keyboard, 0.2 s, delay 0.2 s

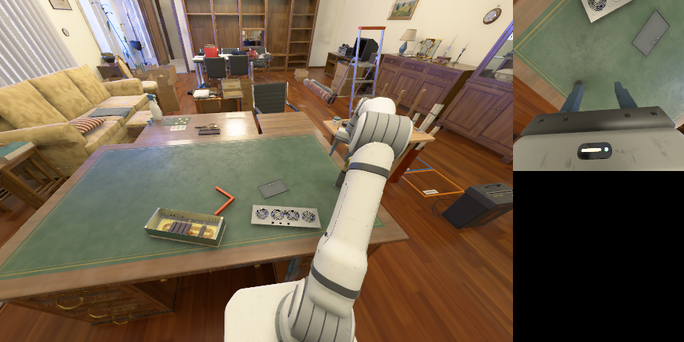R 383 477 644, -19 98 -5, -89 -15 43, 60. Base. Camera 709, 0 66 75, 100 0 0

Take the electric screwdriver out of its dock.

> d26 f2 w7 i1 q1 l4
